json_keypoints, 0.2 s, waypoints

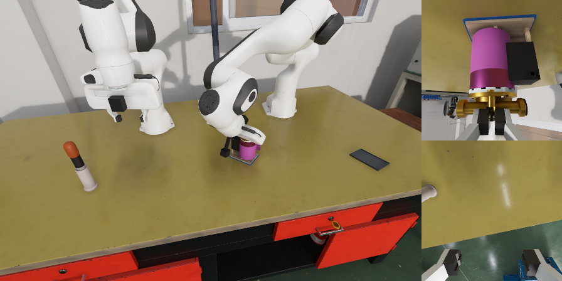R 498 -369 290, 0 0 -100, 26 96 0, 64. L 438 -2 135, -45 52 -73, -77 -64 2, 6. Camera 1067 -222 563, -82 12 -56, 18 98 -4
{"right": {"points": [498.7, -368.6, 409.8, 487.3, -409.6, 290.0, 509.6, -328.2, 289.7]}, "left": {"points": [491.8, -64.3, 222.5, 428.1, -10.8, 135.0, 448.2, 5.8, 134.5]}}

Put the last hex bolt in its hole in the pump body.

{"right": {"points": [498.8, -368.5, 409.9, 487.3, -409.6, 290.0, 509.6, -328.2, 289.7]}, "left": {"points": [491.7, -64.3, 222.5, 422.4, -15.6, 135.1, 454.0, 10.6, 134.3]}}
